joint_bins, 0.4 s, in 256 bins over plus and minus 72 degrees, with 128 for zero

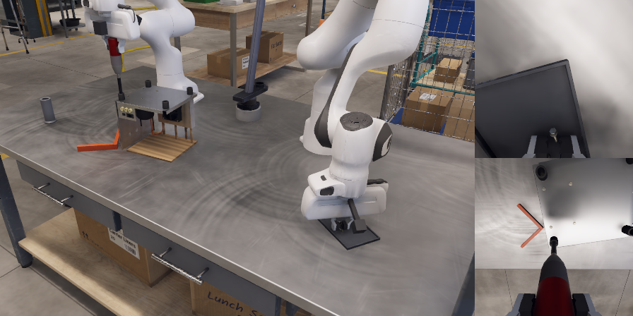R joints 77 -24 -47 132 -19 66 41, 476 -163 1111, 0 0 -100, 0 100 0, 34. L joints -62 30 25 139 -43 18 -135, 461 590 776, 0 0 -100, 68 -73 0, 11. Camera 1266 853 1408, -71 -51 -48, -58 81 0

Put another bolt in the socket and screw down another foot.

128 128 128 128 128 128 128 1 128 128 128 128 128 128 128 0
